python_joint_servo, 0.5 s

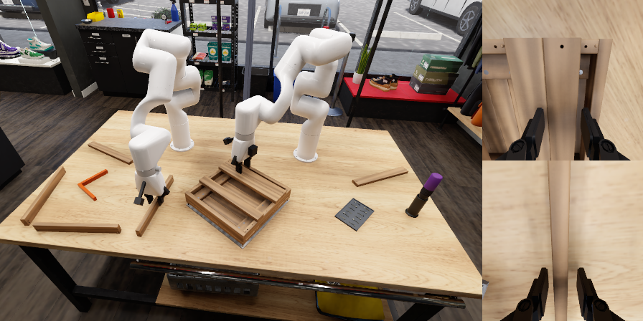R joints 44 15 -40 137 19 32 -6, 490 -310 44, 1 0 -100, -8 -100 0, 36. L joints 26 -4 23 141 3 42 -77, 320 25 116, 0 -1 -100, -82 57 0, 46. Camera 1147 87 807, -78 -7 -63, -11 99 3
right.servo_j([0.772, 0.269, -0.703, 2.390, 0.326, 0.567, -0.107])
right.gripper.move(0.036)
left.servo_j([0.456, -0.062, 0.404, 2.457, 0.050, 0.738, -1.348])
left.gripper.move(0.046)

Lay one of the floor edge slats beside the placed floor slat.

right.servo_j([0.772, 0.270, -0.703, 2.390, 0.326, 0.567, -0.108])
right.gripper.move(0.000)
